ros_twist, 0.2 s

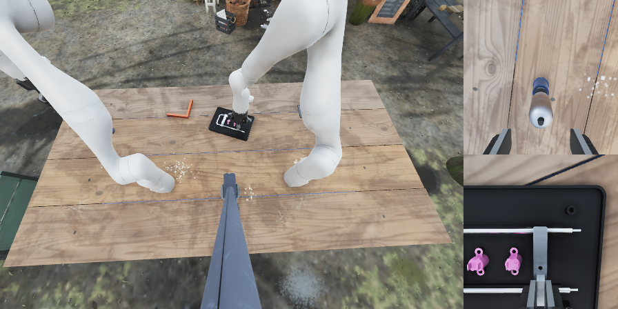R 364 -66 57, -1 0 -100, -36 -93 0, 7. L 387 689 264, 0 1 -100, -99 -15 0, 58. Camera -104 -3 800, 36 -2 -93, -5 -100 0

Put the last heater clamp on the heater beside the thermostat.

right_twist: {linear: {x: 0.003, y: -0.005, z: -0.016}, angular: {x: 0.00, y: 0.00, z: 0.00}}
right_gripper: {position: 0.000}
left_twist: {linear: {x: 0.000, y: 0.000, z: 0.000}, angular: {x: 0.00, y: 0.00, z: 0.00}}
left_gripper: {position: 0.058}
